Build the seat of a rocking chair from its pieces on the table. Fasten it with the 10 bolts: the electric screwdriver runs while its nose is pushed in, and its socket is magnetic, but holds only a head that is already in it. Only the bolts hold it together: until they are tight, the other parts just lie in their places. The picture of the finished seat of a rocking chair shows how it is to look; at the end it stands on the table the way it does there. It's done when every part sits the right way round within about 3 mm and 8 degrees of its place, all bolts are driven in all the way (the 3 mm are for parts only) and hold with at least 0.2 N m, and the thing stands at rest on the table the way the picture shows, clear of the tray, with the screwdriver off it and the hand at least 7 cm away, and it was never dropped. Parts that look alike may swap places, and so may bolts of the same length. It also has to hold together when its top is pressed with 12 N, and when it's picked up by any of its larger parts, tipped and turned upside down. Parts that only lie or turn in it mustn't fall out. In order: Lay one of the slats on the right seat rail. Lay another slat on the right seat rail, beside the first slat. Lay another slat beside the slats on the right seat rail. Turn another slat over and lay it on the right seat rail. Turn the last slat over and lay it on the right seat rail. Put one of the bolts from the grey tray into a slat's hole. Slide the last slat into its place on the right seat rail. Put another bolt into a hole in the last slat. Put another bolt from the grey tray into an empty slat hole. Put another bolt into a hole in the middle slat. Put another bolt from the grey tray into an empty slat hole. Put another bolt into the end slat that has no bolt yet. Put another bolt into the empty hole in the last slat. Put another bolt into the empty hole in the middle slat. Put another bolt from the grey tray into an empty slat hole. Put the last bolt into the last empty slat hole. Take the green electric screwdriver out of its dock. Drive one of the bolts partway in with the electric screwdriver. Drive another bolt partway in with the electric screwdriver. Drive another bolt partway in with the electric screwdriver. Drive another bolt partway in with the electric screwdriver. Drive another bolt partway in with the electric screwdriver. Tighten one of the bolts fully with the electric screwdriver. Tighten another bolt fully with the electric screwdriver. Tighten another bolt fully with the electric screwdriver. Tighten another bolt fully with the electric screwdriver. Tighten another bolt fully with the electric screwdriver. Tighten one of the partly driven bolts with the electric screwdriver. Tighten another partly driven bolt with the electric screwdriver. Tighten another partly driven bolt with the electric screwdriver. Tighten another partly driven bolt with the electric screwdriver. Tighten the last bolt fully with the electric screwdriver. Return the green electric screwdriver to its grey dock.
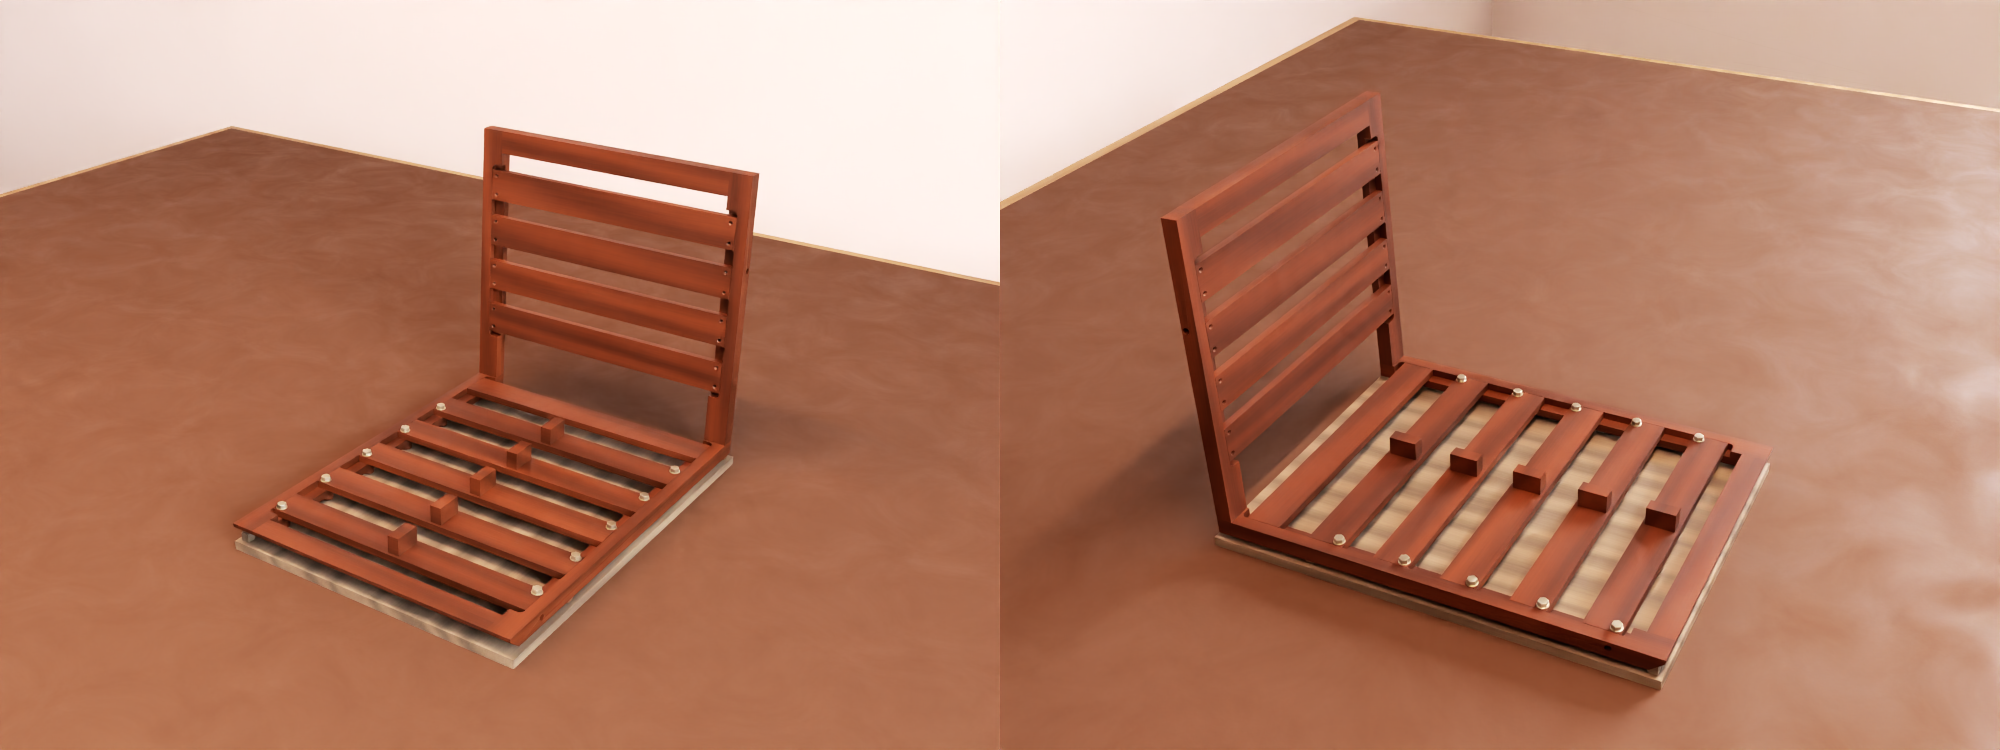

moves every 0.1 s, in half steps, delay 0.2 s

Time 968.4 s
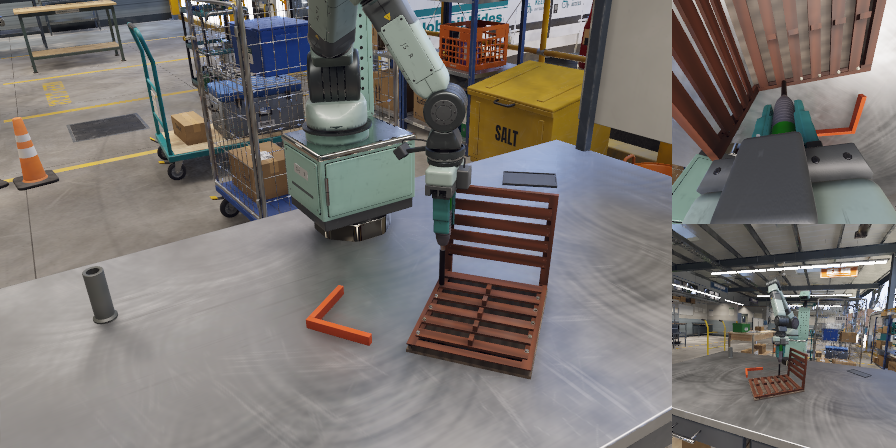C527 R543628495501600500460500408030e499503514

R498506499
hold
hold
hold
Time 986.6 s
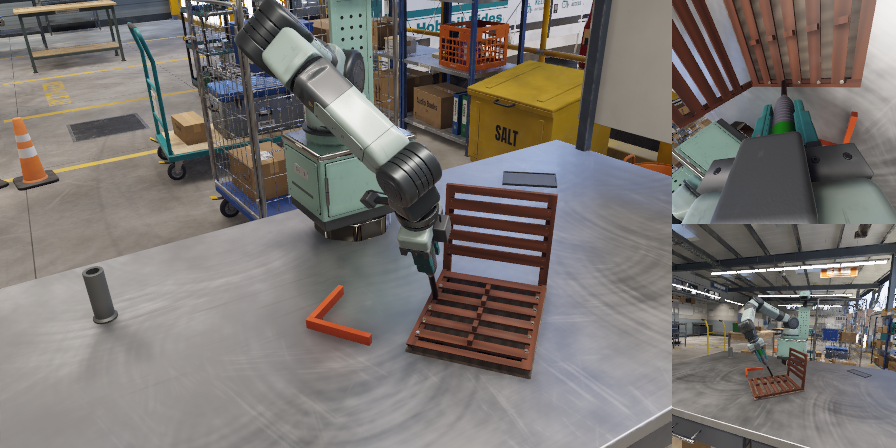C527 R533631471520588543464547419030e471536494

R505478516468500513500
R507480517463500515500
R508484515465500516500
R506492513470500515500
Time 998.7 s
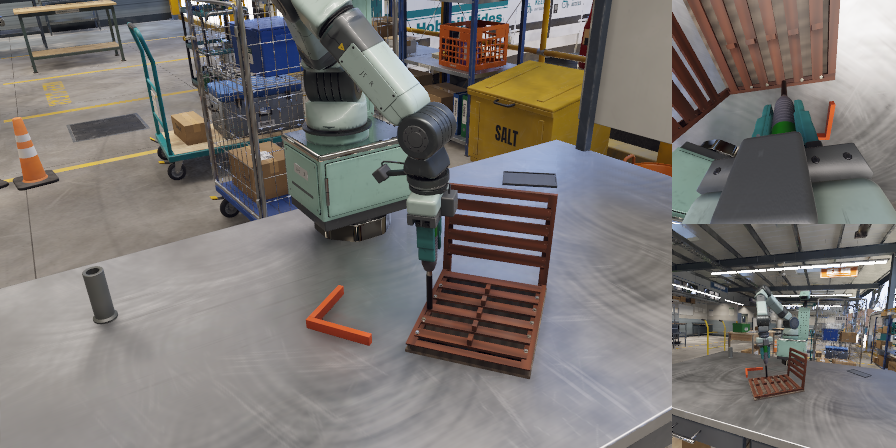C527 R533629472507599512460514409030e480518503

R486508466525502487500
R488508471523502488500
R493508477518500491500
R494504486513500494500
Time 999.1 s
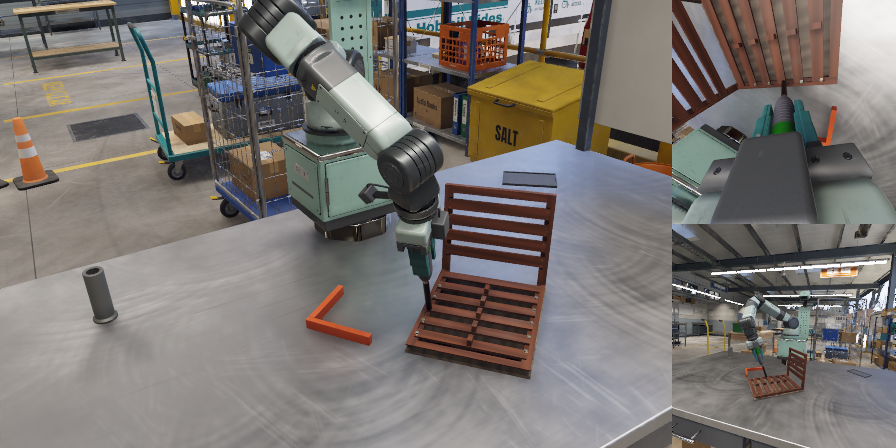C527 R530630465516593534463537415030e473533495

R497496495
R500488500500500500500
R501484503495500503500
R503480505485500508500
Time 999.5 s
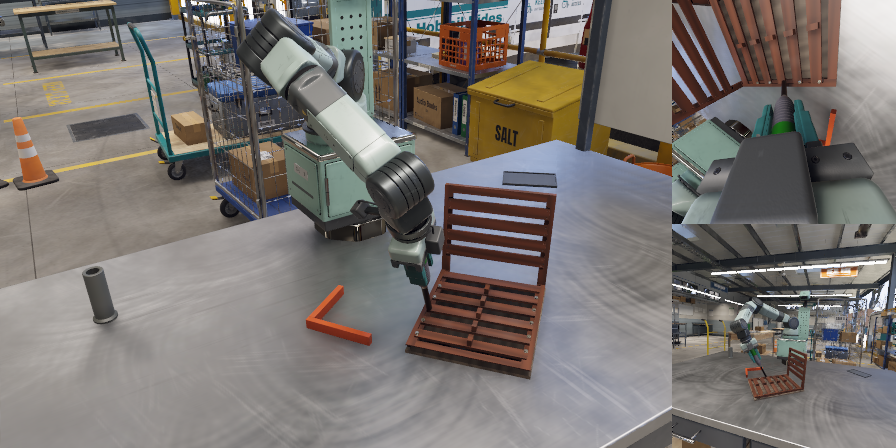C527 R528631461520588543464547419030e472540493

R503476511474500510500e501436528
R503478516466500514500
R505482518463500515500
R505488516465500516500
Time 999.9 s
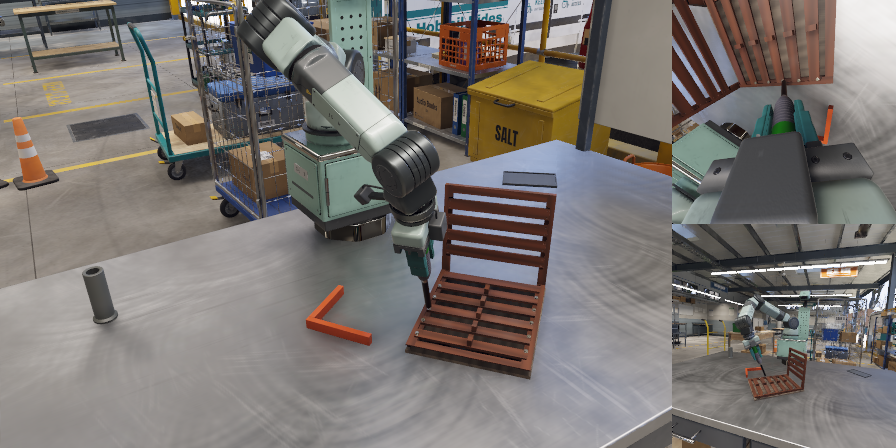C527 R529627463516593532463536415030e472532496

R505494512470500514500
R502498507478500510500
R503502503486500506500
R502502501492500504500
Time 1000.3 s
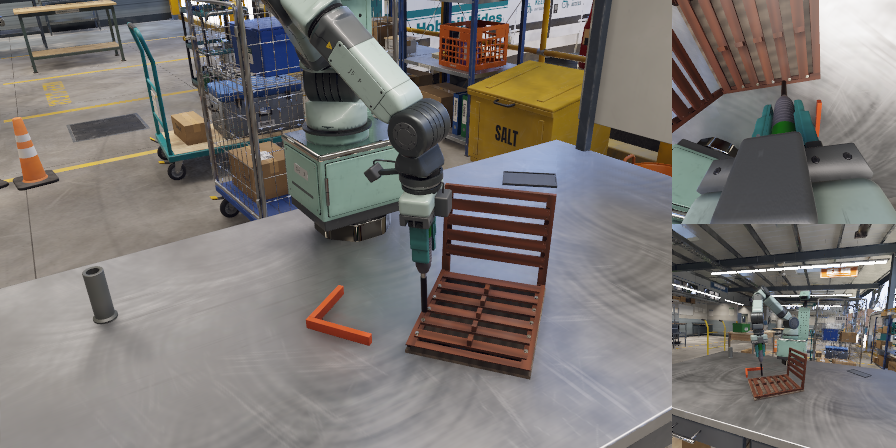C527 R530625466505600507460508409030e479516504

hold
hold
hold
hold
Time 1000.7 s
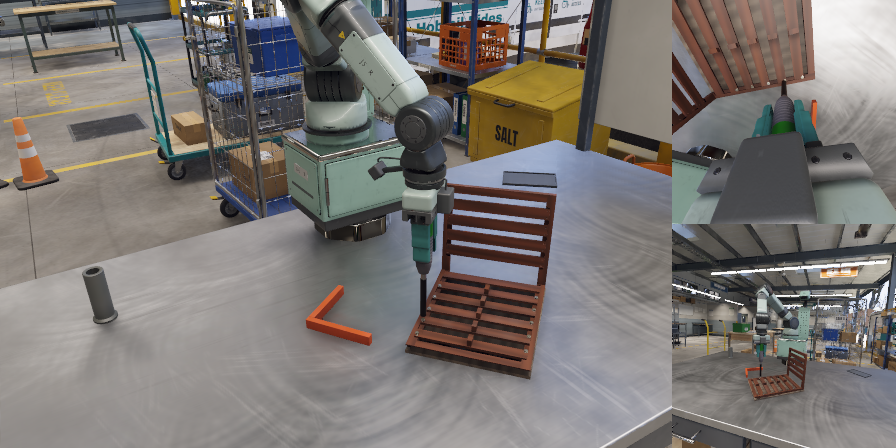C527 R530626466502600500460501408030e483512506

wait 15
R499500497
hold
R499502497
R501504498
R501504498
R501502498
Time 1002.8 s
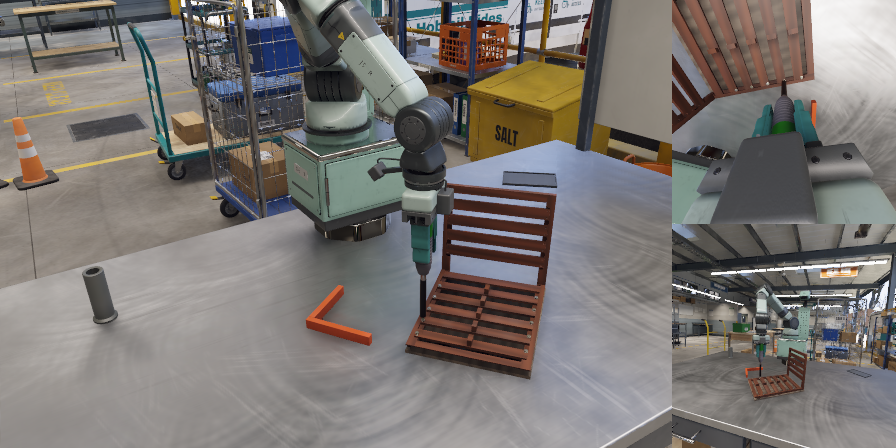C527 R530626466502600500460501408030e483513506

R500504500
R500506500
R500506500
R500508500
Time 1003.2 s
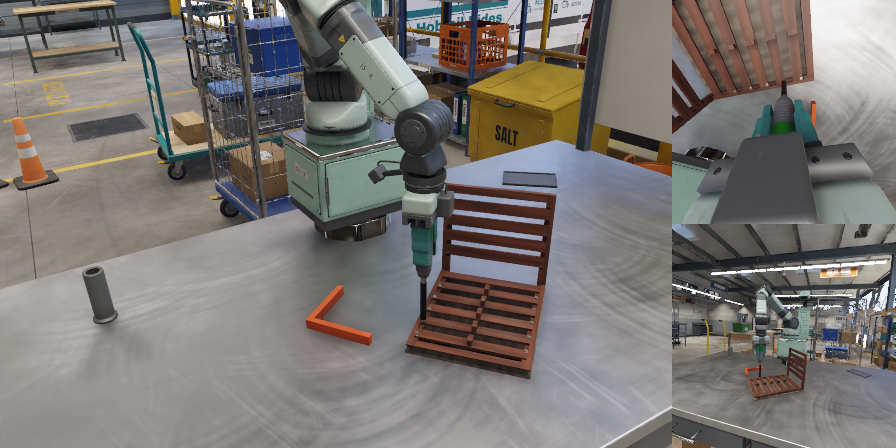C527 R530627466502600500460501408030e483514505

R500506500497500501500
R500506500
R500508500
R502510501
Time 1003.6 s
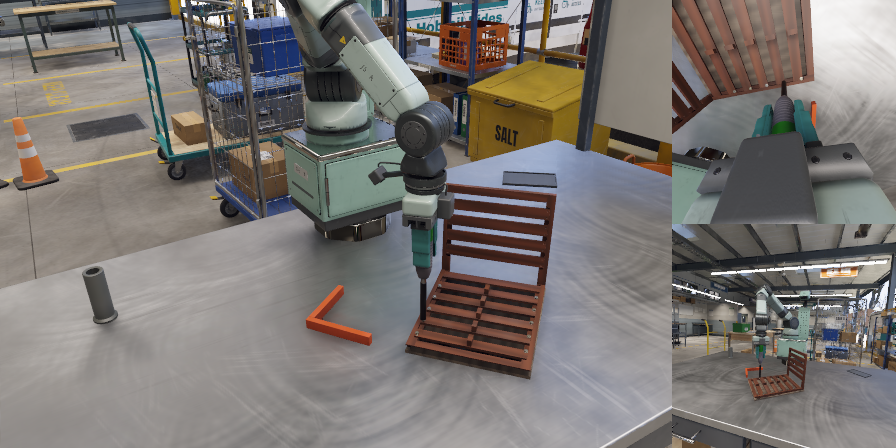C527 R530627465501600500460500408030e484514505

R502510501
hold
hold
R502508501
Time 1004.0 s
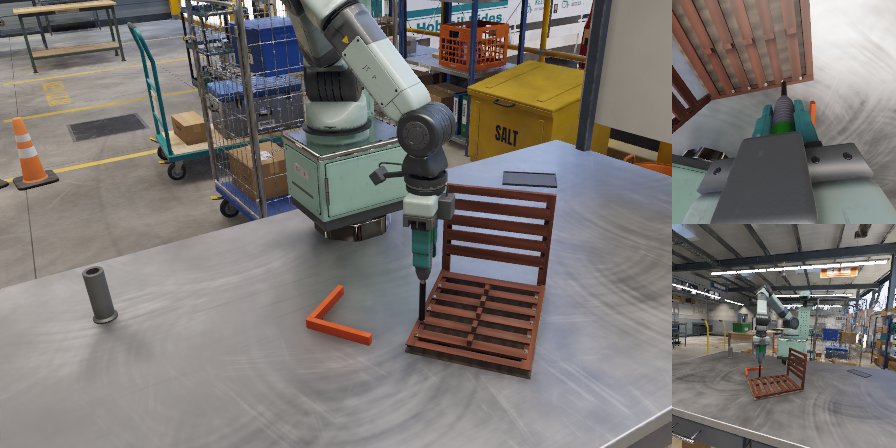C527 R530628465500600499460499408030e484514505

R502510501
hold
hold
hold
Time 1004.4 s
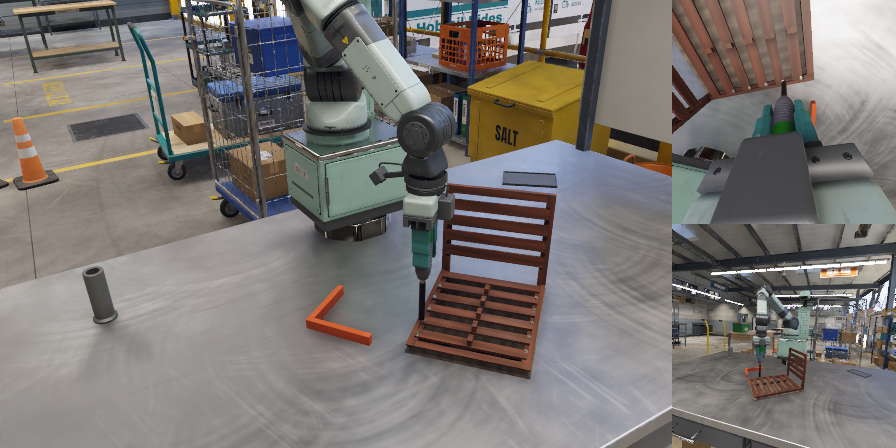C527 R530628466500600500460500408030e484514505

R500510500499500497500
hold
R499512497
hold
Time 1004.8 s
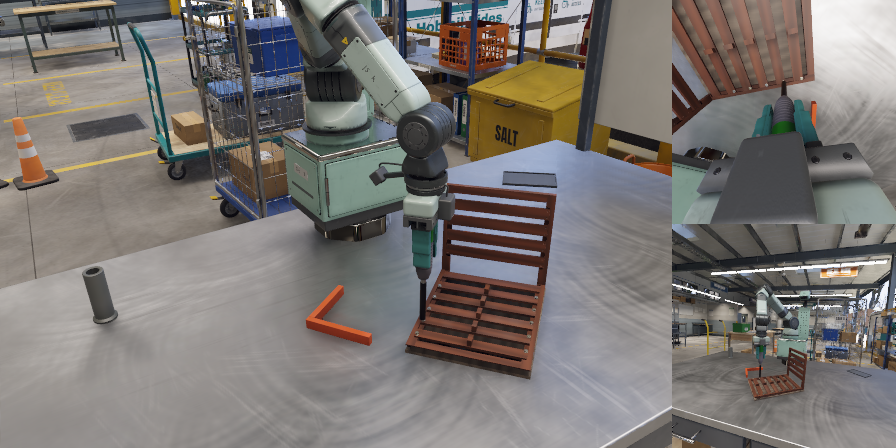C527 R530628466501600500460501408030e484514505

hold
hold
hold
R497506501
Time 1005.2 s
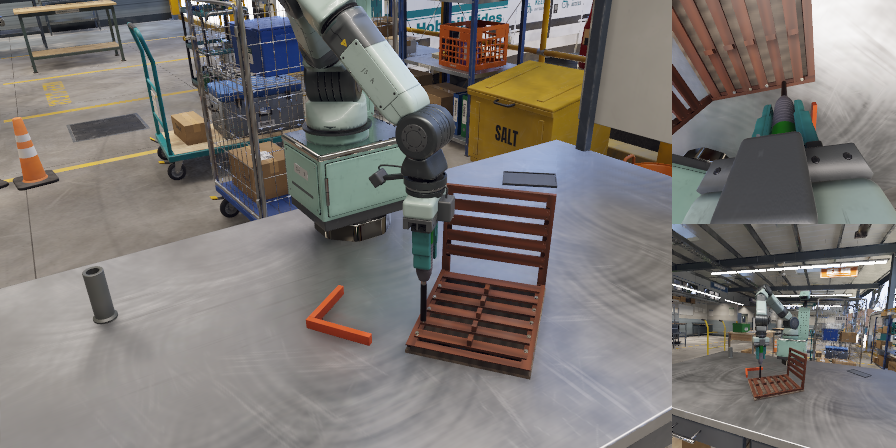C527 R530629466501600500460501408030e484515504

hold
hold
R498508499
hold
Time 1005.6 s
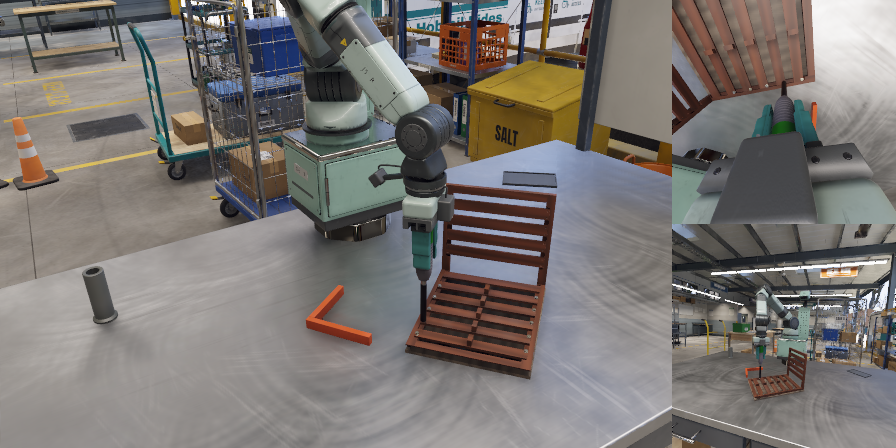C527 R530629466501600500460500408030e484514505

hold
hold
hold
R498508499
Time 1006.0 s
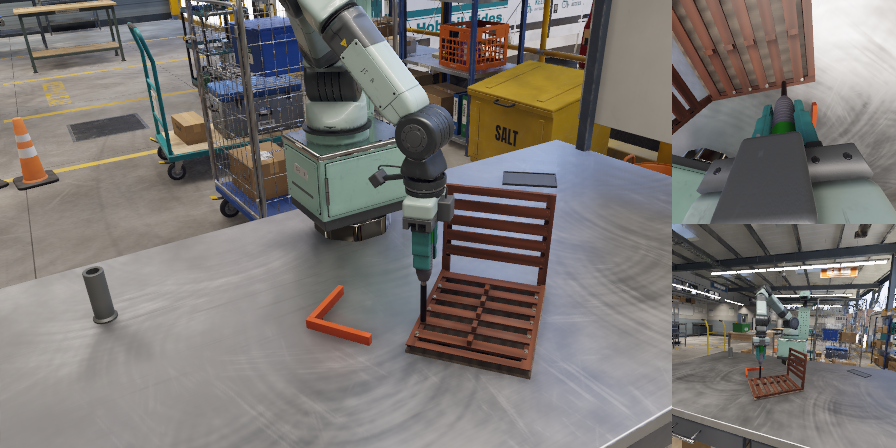C527 R530629466501600500460501408030e484514504

hold
hold
hold
hold
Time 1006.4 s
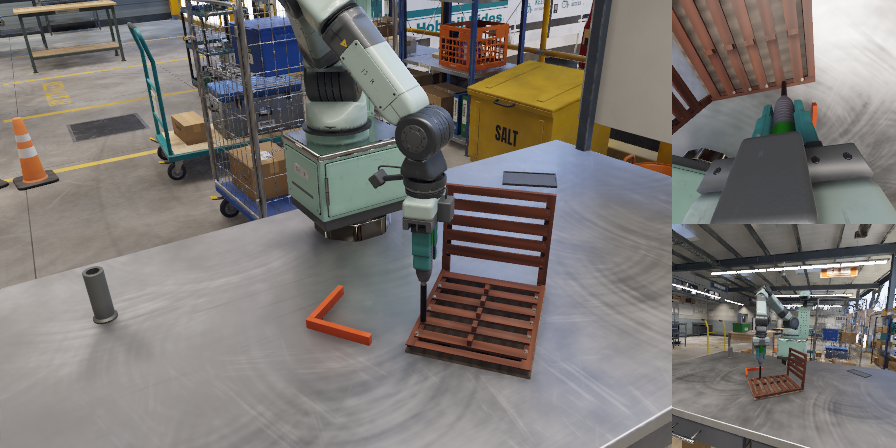C527 R530629466501600500460501408030e484515504

hold
hold
R498502499
R498496499
